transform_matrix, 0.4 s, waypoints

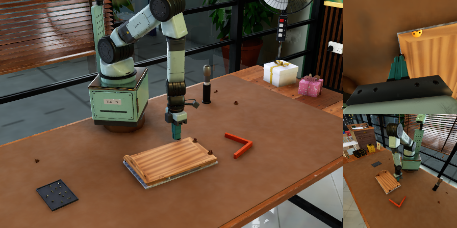R 273 -167 45, 0 0 -100, 63 -78 0, 1. Camera 485 -1601 875, -14 88 -45, 99 15 -2
matrix: 0.777 0.630 -0.001 0.273 0.630 -0.777 0.004 -0.167 0.002 -0.003 -1.000 0.045; gripper: 0.001

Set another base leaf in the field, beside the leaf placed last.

matrix: 0.777 0.629 0.000 0.273 0.629 -0.777 0.004 -0.167 0.003 -0.003 -1.000 0.042; gripper: 0.000
